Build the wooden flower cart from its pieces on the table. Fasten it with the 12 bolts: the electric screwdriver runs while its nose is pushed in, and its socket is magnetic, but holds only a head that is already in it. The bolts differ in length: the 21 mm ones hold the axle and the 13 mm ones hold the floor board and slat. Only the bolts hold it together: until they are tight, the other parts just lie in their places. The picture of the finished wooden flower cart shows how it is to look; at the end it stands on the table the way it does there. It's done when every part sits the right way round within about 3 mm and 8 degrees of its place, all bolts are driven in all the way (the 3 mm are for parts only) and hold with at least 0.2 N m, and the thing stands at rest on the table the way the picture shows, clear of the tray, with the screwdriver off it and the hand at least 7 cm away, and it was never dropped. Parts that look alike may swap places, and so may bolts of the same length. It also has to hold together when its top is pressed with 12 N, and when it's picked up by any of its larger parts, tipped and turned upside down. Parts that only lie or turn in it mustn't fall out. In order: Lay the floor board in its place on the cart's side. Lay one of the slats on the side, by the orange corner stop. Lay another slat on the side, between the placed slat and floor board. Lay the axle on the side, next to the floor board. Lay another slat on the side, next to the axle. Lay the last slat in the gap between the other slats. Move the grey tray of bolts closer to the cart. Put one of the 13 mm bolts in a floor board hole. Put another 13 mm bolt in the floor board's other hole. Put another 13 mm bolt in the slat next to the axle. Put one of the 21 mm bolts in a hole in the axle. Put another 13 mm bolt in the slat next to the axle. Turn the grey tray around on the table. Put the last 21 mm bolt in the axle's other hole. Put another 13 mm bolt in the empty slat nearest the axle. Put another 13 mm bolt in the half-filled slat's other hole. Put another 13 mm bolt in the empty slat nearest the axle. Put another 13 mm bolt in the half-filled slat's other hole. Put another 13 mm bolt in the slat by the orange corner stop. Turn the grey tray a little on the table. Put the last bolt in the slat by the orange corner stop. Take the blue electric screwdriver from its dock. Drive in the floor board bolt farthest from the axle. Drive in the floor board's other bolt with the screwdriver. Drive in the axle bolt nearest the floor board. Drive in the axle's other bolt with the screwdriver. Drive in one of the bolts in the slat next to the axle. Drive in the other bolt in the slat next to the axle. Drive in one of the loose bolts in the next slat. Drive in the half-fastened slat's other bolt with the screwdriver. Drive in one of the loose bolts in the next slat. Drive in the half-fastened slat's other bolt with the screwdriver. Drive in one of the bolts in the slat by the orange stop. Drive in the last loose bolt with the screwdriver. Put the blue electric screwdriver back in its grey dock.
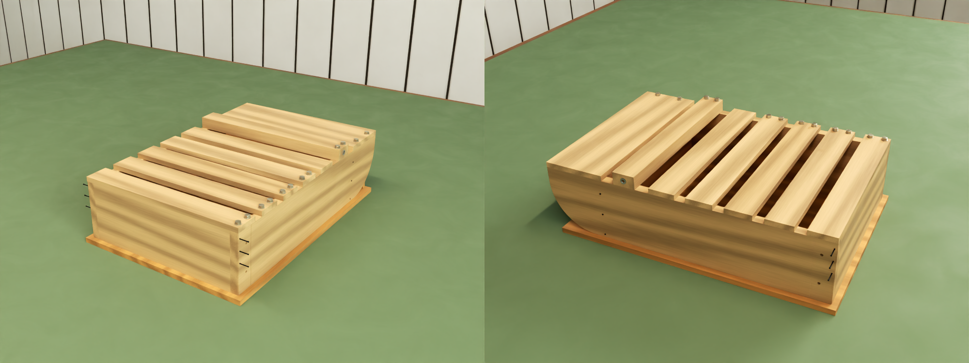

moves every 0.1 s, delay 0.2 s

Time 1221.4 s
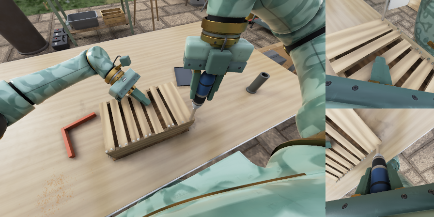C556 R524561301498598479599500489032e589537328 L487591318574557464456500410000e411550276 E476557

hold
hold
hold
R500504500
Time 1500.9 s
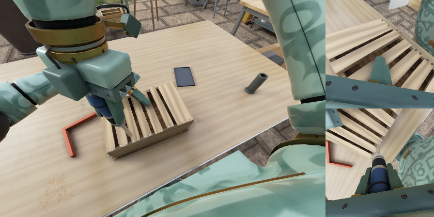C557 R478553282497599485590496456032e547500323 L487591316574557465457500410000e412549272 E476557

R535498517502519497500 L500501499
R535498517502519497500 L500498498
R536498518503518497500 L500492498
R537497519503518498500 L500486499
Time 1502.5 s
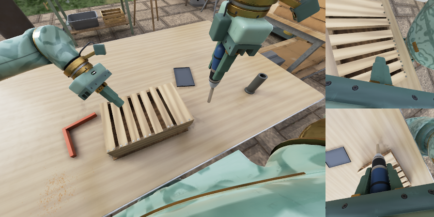C557 R538552315496600501497501400032e612514307 L464578304560575473494470405000e391530257 E476557

R536497519502519500500 L467491485494485514500
R536498519502519500500 L467492485494485513527
R536497519502519500500 L468491486494485513500
R535497519502519500500 L469489486495485513511
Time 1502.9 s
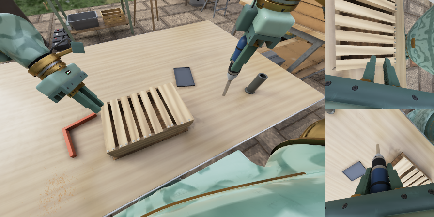C557 R554552323496600505470503405032e621523299 L450574298550584477522463410032e384523247 E476557

R534497519503519500500 L469489485496484512500
R534498519503519501500 L469491483496484512500
R534499519502519501500 L469491484497484512500e492485475
R535501519502519501500 L470490485497483512500
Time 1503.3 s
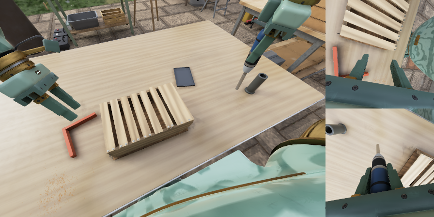C557 R569551332496599509444506417032e626530292 L436570292540590482548463421050e379517236 E476557

R535500520502519502500 L469489486498483511500
R535498521503519502500 L468489486498483511500
R535496520503519502500 L467488486499483511500
R536495518502519502500 L468488486500482511500
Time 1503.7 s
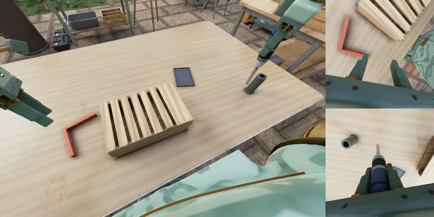C557 R583552341496599513423505436032e629535288 L423566286528595488572470437050e376513225 E476557

R536496518502519502500e503499494 L468489485500482510500
R535498519502519502500 L467490485500482510500
R533500518502518502500 L467490486501482510500
R531502517503516502500 L467490486501483510500
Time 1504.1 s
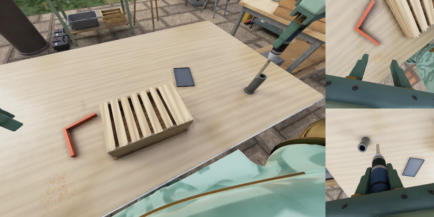C557 R598551349496599517408503460032e630536286 L409561280516598493590482459050e374510214 E476557

R523503513502512502500 L470490487502484509500
R516503507501509501500 L475492488502486507500
R509503503501505500500 L482494491501490505500
R504502501 L488495494500494504500
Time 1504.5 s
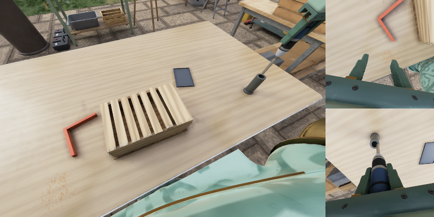C557 R607554352496598520402500481032e627538282 L394559272504600499598495482050e370513202 E476557

R501501501
hold
L500500499500500500500
hold
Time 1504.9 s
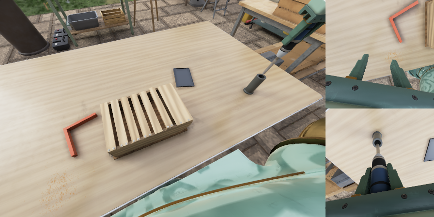C557 R609556353497598521401500484032e627538282 L389557270500600499600500490050e370513201 E476557

hold
hold
L500499500
hold
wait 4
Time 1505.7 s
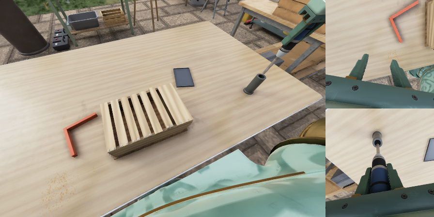C557 R609555353497598521401500484032e627538282 L389557270500600499600500490050e370513201 E476557

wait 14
R500499499
R500501499
R501504499
R501509499
R500513499
R500515500
R500518500
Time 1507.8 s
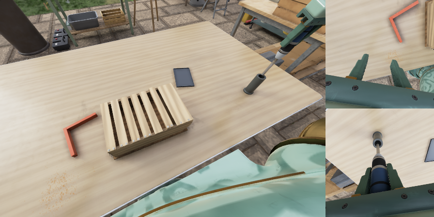C557 R609559353497598521401501484032e628540280 L389557270500600499600500490050e370513201 E476557

R500523500
R500527500
R501526499
R501524499
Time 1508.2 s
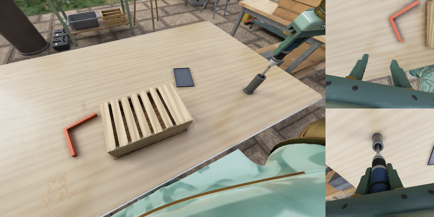C557 R609568353497598520401501484032e629543277 L389557270500600499600500490050e370513201 E476557

R501519499
R500515498
R499510498
R500506499
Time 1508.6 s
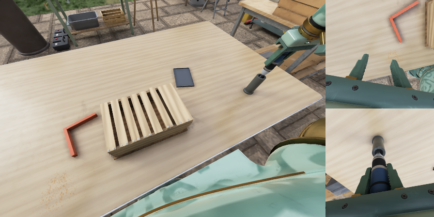C557 R609578353497598520401500484032e629546275 L389557270500600499600500490050e370513201 E476557

R500503500
R500502500
L500500500
hold
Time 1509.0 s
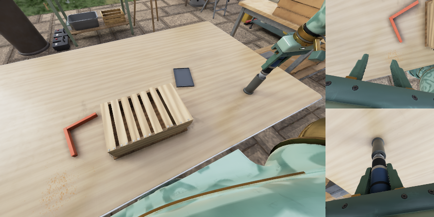C557 R609581353497598520401500483032e629547274 L389557270500600499600500490050e370513201 E476557

hold
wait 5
R500500501501500500524
hold
hold
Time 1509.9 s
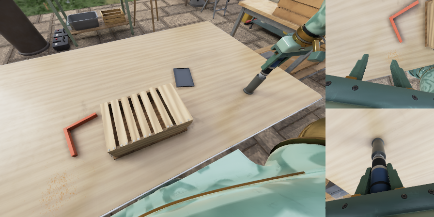C557 R609582353497598520401501483040e629547274 L389557270500600499600500490050e370513201 E476557

hold
hold
hold
hold
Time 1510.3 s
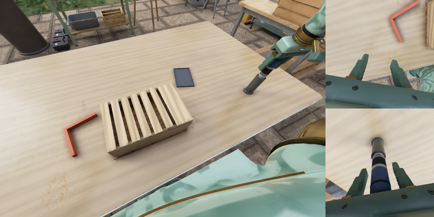C557 R609582353497598521401501483056e629547274 L389557270500600499600500490050e370513201 E476557

R501495499
R501490499
R500481500
R500473500
R500466500
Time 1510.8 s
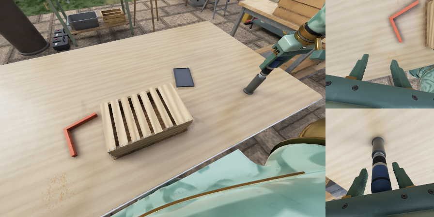C557 R609579353497598521401500484056e629546275 L389557270500600499600500490050e370513201 E476557

R500461501
R499462501
R498466501
R499476500
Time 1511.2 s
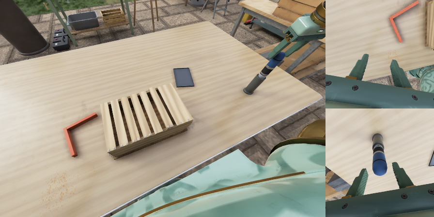C557 R609564353497598521401500484056e628540279 L389557270500600499600500490050e370513201 E476557

R499485499
R500493499
hold
hold
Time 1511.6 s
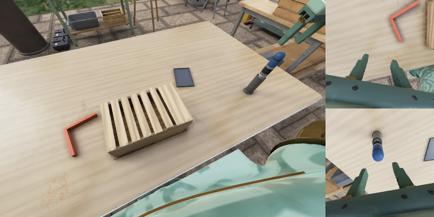C557 R609555353497598521401500484056e628537281 L389557270500600499600500490050e370513201 E476557

hold
hold
hold
hold
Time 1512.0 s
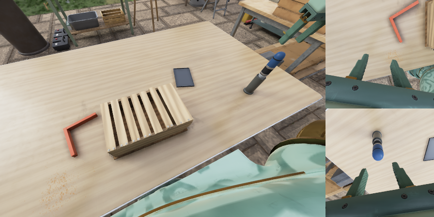C557 R609555353497598521401500484056e628537282 L389557270500600499600500490050e370513201 E476557

hold
hold
hold
hold
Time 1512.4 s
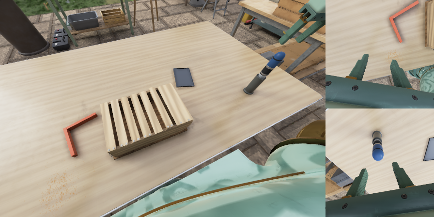C557 R609555353497598521401501484056e628537282 L389557270500600499600500490050e370513201 E476557

done
